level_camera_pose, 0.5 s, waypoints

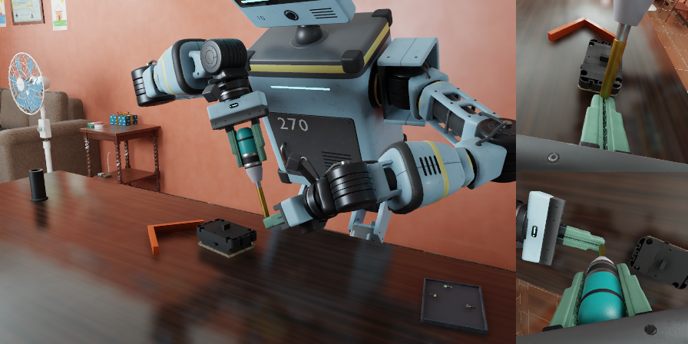R -14 204 912, 26 94 -22, -94 30 17, 35. L 26 324 876, -62 51 60, 69 0 72, 1. Base. Camera 414, 0 25 97, 100 1 0
R496551478526594478406530517035 L506581469438551560569500572001 B500500500

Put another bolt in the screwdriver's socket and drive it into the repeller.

R496551478525594478406529517000 L507581469438551560569500572016
